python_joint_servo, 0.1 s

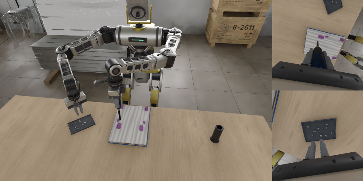R joints 74 52 -84 86 -100 82 -11, 488 -299 842, 0 0 -100, 72 -70 1, 15. L joints 91 -4 -80 51 -95 99 -33, 526 -38 988, 0 0 -100, -100 -4 0, 31. Torso joints 392. Base. Camera 1140 176 1590, -76 -15 -63, -17 99 -3
right.servo_j([1.290, 0.903, -1.472, 1.509, -1.739, 1.436, -0.191])
right.gripper.move(0.015)
left.servo_j([1.594, -0.064, -1.398, 0.897, -1.658, 1.719, -0.576])
left.gripper.move(0.031)
torso.move(0.392)
base.move(0.000, 0.000, 0.000)

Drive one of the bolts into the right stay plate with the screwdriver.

right.servo_j([1.262, 0.818, -1.484, 1.495, -1.774, 1.415, -0.072])
left.servo_j([1.595, -0.063, -1.398, 0.899, -1.658, 1.720, -0.574])
left.gripper.move(0.000)
